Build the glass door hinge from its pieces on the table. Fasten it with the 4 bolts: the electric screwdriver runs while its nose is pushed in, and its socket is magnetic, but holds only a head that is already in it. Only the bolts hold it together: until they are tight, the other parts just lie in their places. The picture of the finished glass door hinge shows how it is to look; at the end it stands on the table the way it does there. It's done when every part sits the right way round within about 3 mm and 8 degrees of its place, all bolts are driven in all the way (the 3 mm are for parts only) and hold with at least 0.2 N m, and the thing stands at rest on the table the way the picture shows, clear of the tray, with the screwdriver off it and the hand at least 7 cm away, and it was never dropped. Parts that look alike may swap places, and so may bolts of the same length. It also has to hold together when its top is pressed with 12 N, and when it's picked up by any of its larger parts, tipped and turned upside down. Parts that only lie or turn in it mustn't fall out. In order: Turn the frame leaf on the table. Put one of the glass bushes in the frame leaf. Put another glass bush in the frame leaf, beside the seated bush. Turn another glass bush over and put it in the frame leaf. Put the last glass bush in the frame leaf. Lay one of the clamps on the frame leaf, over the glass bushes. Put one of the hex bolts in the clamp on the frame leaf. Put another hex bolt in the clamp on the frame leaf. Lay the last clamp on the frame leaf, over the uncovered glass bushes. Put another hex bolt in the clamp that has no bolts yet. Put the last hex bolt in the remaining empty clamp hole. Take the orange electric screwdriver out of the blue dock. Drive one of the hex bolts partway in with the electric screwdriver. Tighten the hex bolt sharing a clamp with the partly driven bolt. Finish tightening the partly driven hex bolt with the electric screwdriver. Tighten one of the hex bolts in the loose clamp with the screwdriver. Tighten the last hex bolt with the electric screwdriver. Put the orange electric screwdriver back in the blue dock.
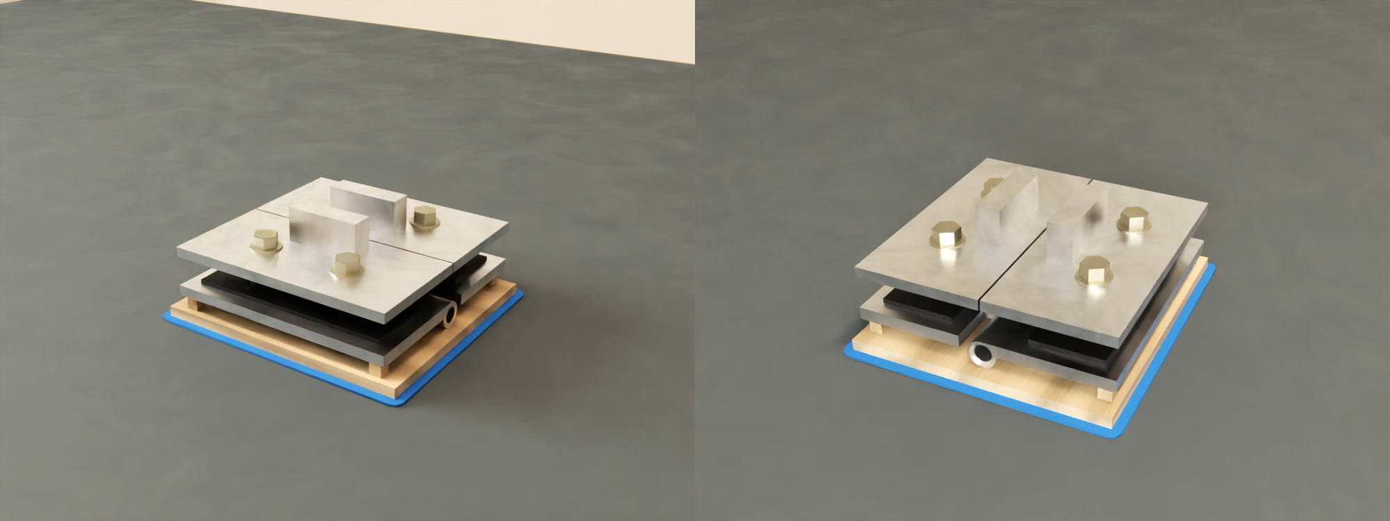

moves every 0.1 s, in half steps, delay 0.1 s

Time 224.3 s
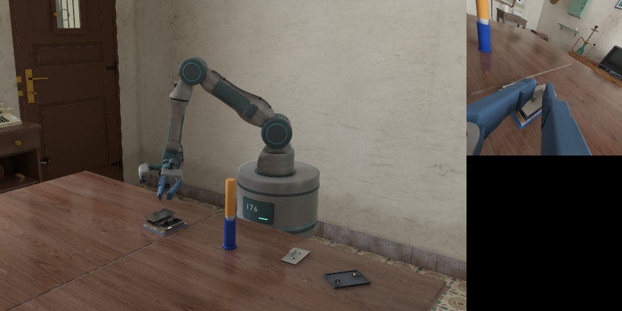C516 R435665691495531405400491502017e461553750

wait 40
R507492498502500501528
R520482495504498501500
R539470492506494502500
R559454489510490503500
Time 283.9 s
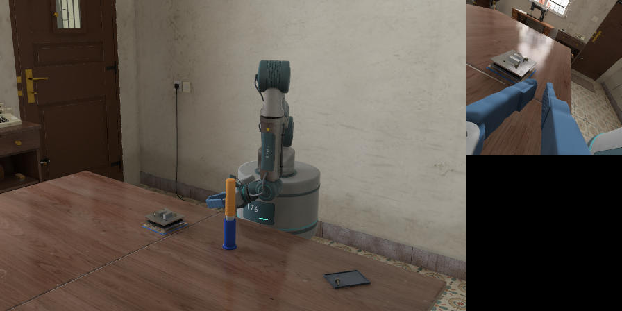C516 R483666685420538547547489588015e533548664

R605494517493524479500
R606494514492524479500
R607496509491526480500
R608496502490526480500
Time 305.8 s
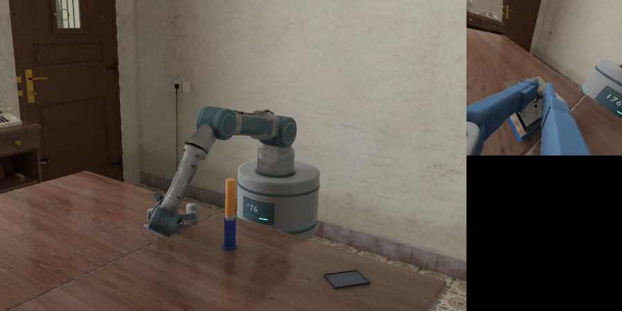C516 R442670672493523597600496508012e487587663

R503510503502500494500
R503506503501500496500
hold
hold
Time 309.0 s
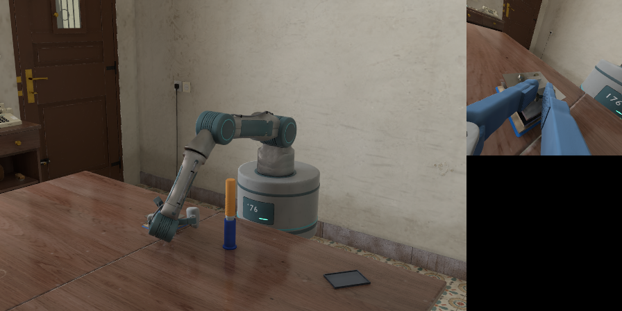C516 R443674672493522597599493508012e486591662

hold
hold
hold
hold
hold
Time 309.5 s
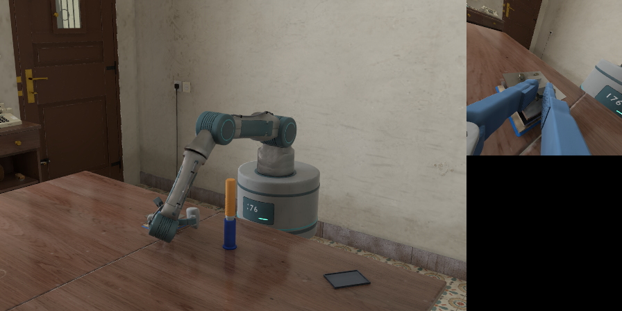C516 R443674672493522597599493508012e486591662

hold
hold
hold
hold
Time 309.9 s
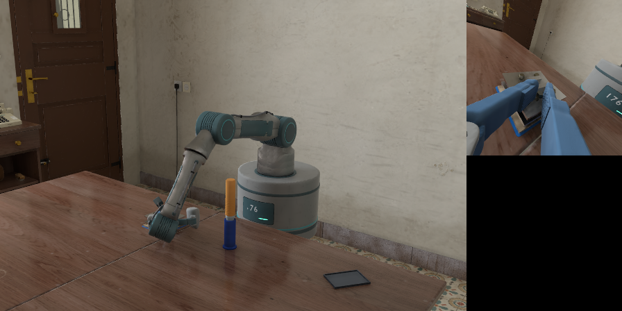C516 R443674672493522597599493508012e486591662

hold
hold
hold
hold
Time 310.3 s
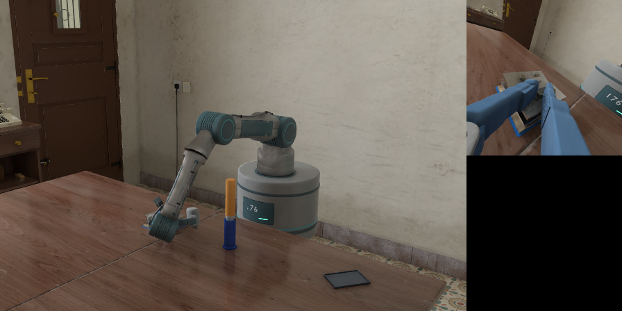C516 R443674672493522597599493508012e486591662

R503496499500500500514
R503496499500500500504
R502496501
R503490499
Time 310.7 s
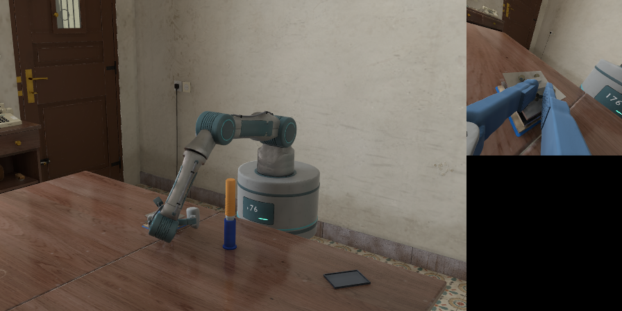C516 R443674672493522597599493508024e486591662

R503480499
R504470491
R503464477
R504466471
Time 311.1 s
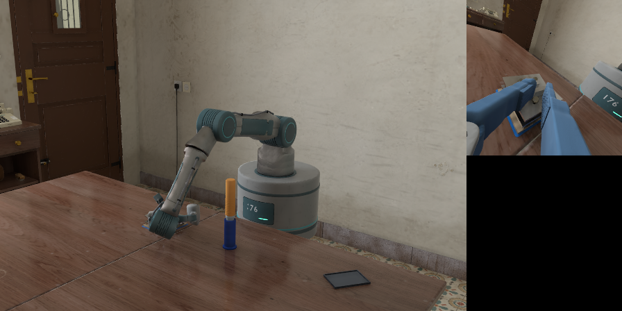C516 R443670671493522597599493508016e487588662

R505476474
R504486485
hold
R499496502
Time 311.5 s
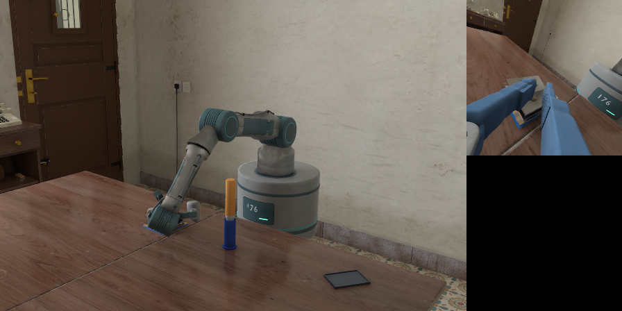C516 R444666666493522597599493508016e489588661

hold
hold
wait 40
R503494499498500499530
R508484491494498498500
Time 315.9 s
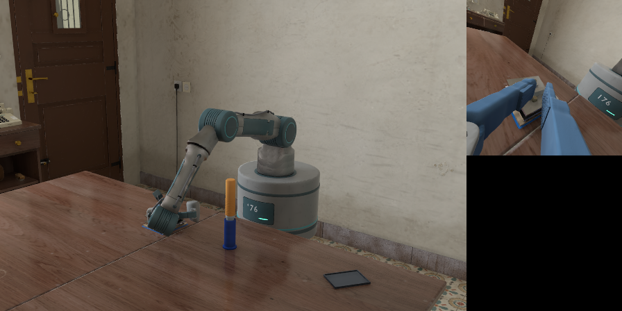C516 R444666666493522597599493508016e489588661

R513466480489496495500
R514446469483496494500
R517430459476494491500
R522422451469494490500
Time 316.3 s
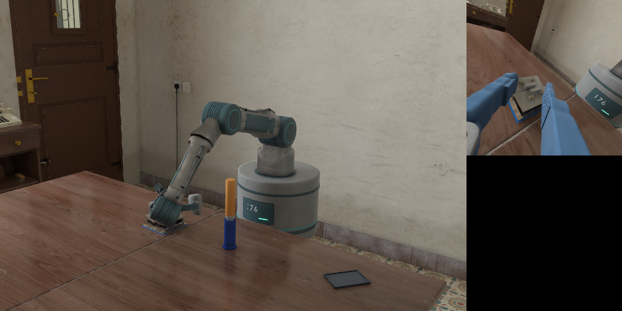C516 R446658660492531595599490512046e493576662

R526420448467494489500
R527424451466492489500
R529428454465492491500
R532432455464494492500
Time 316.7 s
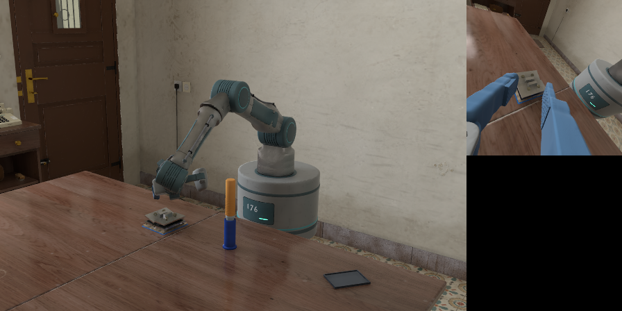C516 R450643650490551585597486520046e499562666

R533438456465494491500
R535440456465494491500
R537440457465496491500
R544440461464496493500
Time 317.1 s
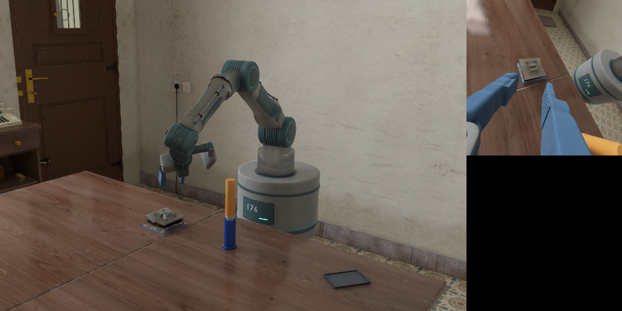C516 R457630640490572569595487529046e507547673

R553442464464496493500
R565450472464496493500
R573462482464496493500
R584478493464498493500
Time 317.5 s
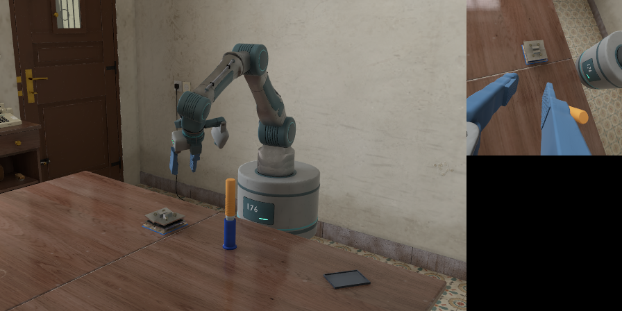C516 R469618632492588547593490535046e515534683

R591492503462498492500
R597506514462498492500
R598516521465498491500
R589524526468500493500
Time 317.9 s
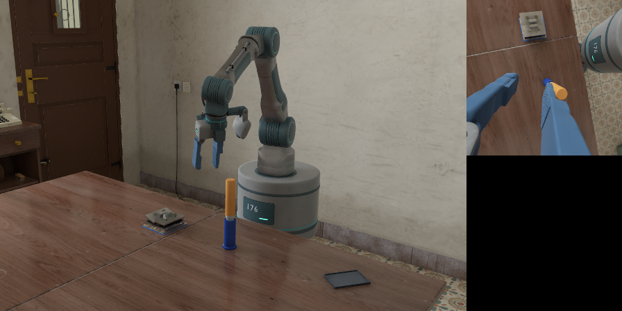C516 R487616632495597522592496539046e526520700

R573526524474500495500
R550522520482500496500
R531514514489500495500
hold
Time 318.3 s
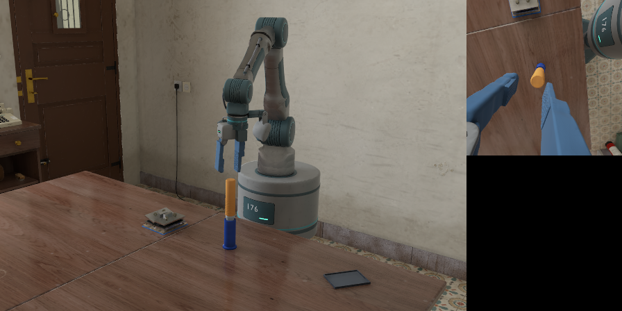C516 R503622636498600503592501540046e534514714

R505500504
hold
hold
hold
hold
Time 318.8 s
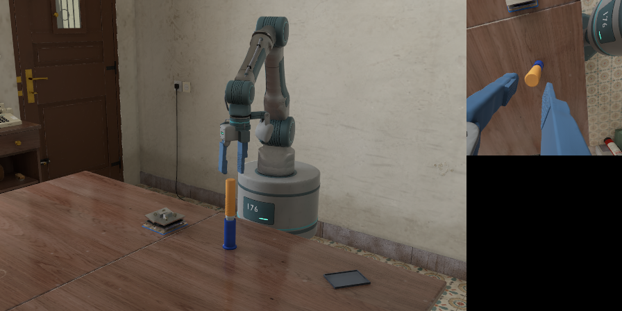C516 R505623637500600501592500540046e535513715

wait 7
R497508503
R489522504499502502500
R488538503
R493548501
R497554501
